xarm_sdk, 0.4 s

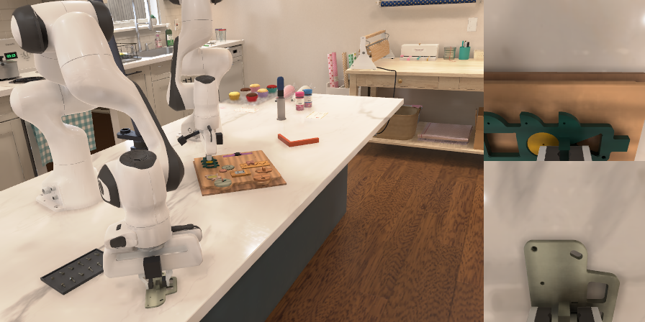R 594 -601 19, 0 0 -100, 77 64 0, 20. L 283 42 43, -3 -3 -100, -67 74 0, 7. Camera 1167 -1151 567, -50 80 -35, 86 51 -6
right.set_servo_cartesian([594.4, -600.8, 18.6, 179.9, 0.0, 129.8])
right.set_gripper_position(207)
left.set_servo_cartesian([283.0, 42.0, 43.2, -179.8, -2.6, -138.0])
left.set_gripper_position(70)

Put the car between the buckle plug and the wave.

right.set_servo_cartesian([594.4, -600.8, 18.7, 179.9, 0.0, 129.8])
left.set_servo_cartesian([282.4, 41.5, 39.3, -179.6, -0.1, -137.9])
left.set_gripper_position(0)
